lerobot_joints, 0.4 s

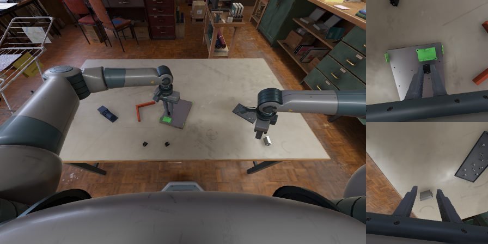R joints 86 63 -109 132 -115 95 11, 430 -406 89, 2 -36 -93, 88 -44 19, 51. L joints 79 24 -97 96 -101 80 -126, 596 78 51, 0 0 -100, 32 95 0, 18. Torso joints 701. Base. Head -1 56. Camera 126 -2 653, 55 0 -84, -1 -100 0
{"right_j1.pos": 85.7, "right_j2.pos": 63.1, "right_j3.pos": -108.5, "right_j4.pos": 132.1, "right_j5.pos": -114.7, "right_j6.pos": 95.0, "right_j7.pos": 10.6, "right_grip.pos": 40, "left_j1.pos": 79.3, "left_j2.pos": 24.2, "left_j3.pos": -97.0, "left_j4.pos": 95.8, "left_j5.pos": -100.9, "left_j6.pos": 80.0, "left_j7.pos": -125.9, "left_grip.pos": 14, "t1.pos": 700.7, "forward.pos": 0.0, "left.pos": 0.0, "turn_left.pos": 0.0, "pan.pos": -0.5, "tilt.pos": 56.5}

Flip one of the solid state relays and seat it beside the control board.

{"right_j1.pos": 87.7, "right_j2.pos": 59.7, "right_j3.pos": -117.8, "right_j4.pos": 131.0, "right_j5.pos": -119.1, "right_j6.pos": 101.0, "right_j7.pos": -1.7, "right_grip.pos": 40, "left_j1.pos": 79.4, "left_j2.pos": 24.2, "left_j3.pos": -96.9, "left_j4.pos": 95.9, "left_j5.pos": -100.9, "left_j6.pos": 80.1, "left_j7.pos": -125.8, "left_grip.pos": 13, "t1.pos": 700.0, "forward.pos": 0.1, "left.pos": 0.1, "turn_left.pos": 0.0, "pan.pos": -0.7, "tilt.pos": 56.5}
